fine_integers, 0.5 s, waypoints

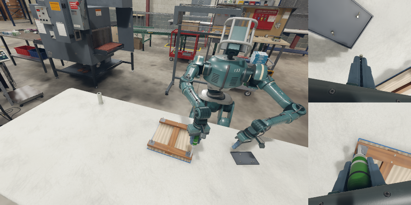R 630 -114 937, 1 0 -100, 49 -87 0, 31. L 477 141 834, 5 -31 -95, 67 -70 26, 2. Base. Camera 1263 -159 1595, -78 -26 -56, -34 94 4
62985,-11441,93703,30378,7986,108,3090,47671,14051,83433,26377,10173,-993,158,0,0,0

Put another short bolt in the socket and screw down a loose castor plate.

62957,-11470,93207,30392,8003,122,0,46595,11433,85449,25509,2282,297,0,1,-15,0
